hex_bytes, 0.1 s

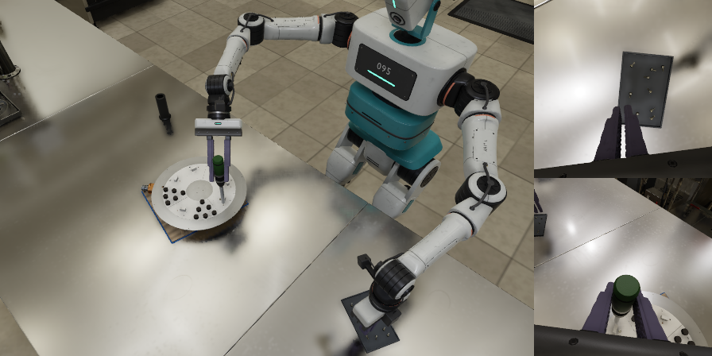R -125 832 717, 0 71 -71, -100 0 0, 30. L 264 966 344, -1 100 -1, 84 1 55, 7. Base. Camera 1025, 1 76 65, 100 -1 0

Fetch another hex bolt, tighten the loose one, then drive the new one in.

800800800800800800FF47B280A86E7F47C7804EF6800800800
